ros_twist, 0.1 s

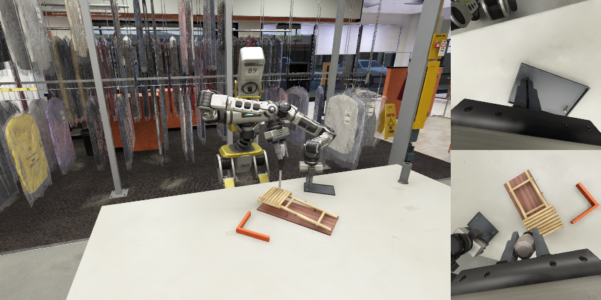R 494 14 229, 35 17 -92, 42 -91 0, 27. L 409 216 15, 0 0 -100, 41 91 0, 2. Base. Camera 1436 -471 630, -92 22 -34, 24 97 -2

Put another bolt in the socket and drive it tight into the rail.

right_twist: {linear: {x: 0.006, y: -0.003, z: -0.010}, angular: {x: 0.00, y: 0.00, z: 0.00}}
right_gripper: {position: 0.000}
left_twist: {linear: {x: 0.007, y: -0.009, z: 0.050}, angular: {x: -0.23, y: -0.03, z: 0.40}}
left_gripper: {position: 0.003}
cmd_vel: {linear: {x: 0.000, y: 0.000}, angular: {z: 0.00}}
